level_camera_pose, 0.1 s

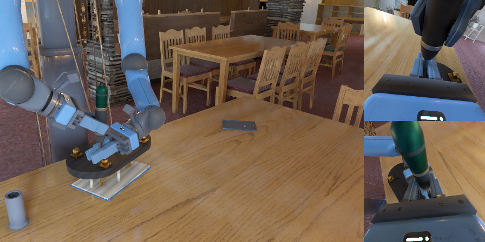R -204 349 797, 71 57 40, 46 4 -89, 29. L -224 433 783, -66 24 -71, -74 -7 67, 14. Base. Camera 573, 1 38 92, 100 -3 0
R449587449571557540546504411029 L444608446434524429426493567014 B500500500

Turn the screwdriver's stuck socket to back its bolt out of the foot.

R449588449572557540546503411020 L445608446436524427424493564000
